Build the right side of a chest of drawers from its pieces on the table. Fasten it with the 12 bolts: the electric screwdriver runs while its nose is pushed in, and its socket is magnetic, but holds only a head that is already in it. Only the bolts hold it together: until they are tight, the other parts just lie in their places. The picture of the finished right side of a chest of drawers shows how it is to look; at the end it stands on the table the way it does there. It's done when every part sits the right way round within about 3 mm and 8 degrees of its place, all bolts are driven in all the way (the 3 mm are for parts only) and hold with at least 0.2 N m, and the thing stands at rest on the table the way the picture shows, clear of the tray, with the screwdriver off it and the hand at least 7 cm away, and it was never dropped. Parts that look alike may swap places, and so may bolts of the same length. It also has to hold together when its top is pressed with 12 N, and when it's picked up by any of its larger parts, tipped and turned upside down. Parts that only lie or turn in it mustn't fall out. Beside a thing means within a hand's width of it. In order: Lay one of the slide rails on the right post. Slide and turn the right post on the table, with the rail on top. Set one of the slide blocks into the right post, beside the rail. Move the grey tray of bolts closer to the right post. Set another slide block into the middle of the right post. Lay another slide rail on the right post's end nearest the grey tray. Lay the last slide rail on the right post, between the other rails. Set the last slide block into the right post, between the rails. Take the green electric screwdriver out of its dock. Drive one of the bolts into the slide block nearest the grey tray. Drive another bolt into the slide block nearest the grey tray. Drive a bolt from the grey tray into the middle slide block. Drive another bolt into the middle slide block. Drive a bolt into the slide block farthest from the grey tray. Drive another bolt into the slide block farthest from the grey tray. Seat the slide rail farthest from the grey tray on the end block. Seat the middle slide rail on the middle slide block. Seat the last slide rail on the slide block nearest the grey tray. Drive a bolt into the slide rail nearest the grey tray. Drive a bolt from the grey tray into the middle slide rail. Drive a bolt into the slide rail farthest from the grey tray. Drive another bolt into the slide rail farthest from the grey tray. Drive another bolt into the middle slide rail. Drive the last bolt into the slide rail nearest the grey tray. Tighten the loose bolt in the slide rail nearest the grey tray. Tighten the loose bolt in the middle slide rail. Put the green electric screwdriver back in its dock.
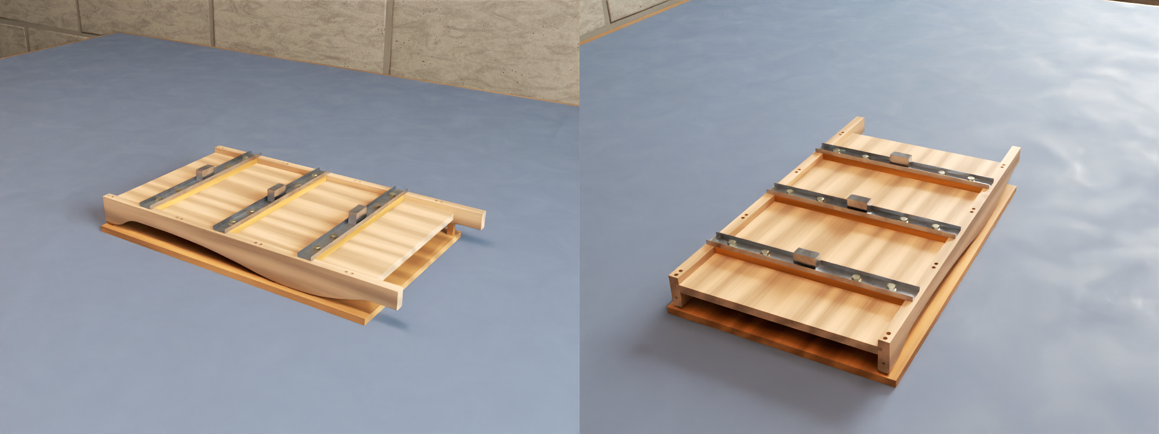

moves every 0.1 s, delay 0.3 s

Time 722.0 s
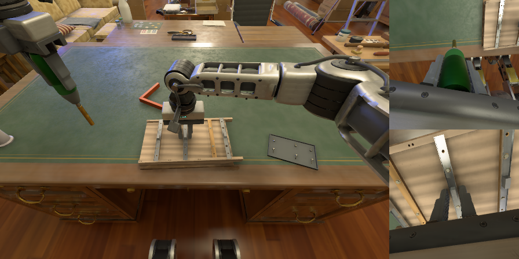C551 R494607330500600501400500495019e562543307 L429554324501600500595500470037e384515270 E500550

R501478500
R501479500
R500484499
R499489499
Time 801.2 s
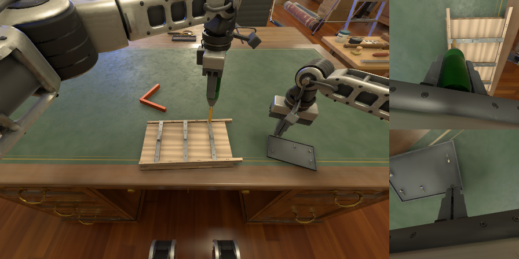C551 R571608335500600499406500534001e615547279 L514575348500600500481500402037e455523306 E500550

R483493497494512509500
R482497497493513509500 L501499499
R481500497493514509500
R481502496493515510500 L501499500499500500500
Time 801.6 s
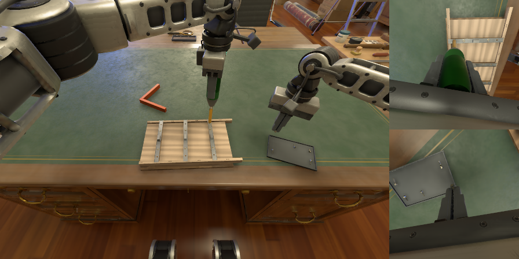C551 R566602334492599494411495545001e614546280 L514576348500600500481500402037e455523306 E500550

R481501496494515510500 L500500500
R481500498494515510500 L499500499
R480499499493515510500
R480498499493514510500
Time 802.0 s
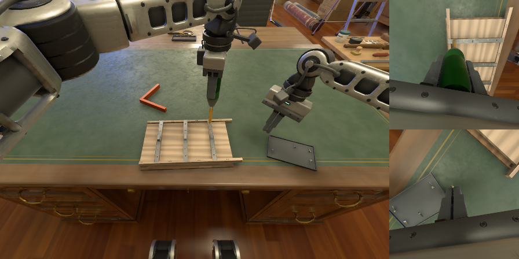C551 R558602333475596487424489564001e613548281 L514576348500600499481499402037e455523306 E500550

R480498499493514510500 L501501499
R479499498493515510500 L502501500
R480499498493515510500 L500501501
R481498499493514510500 L499501501
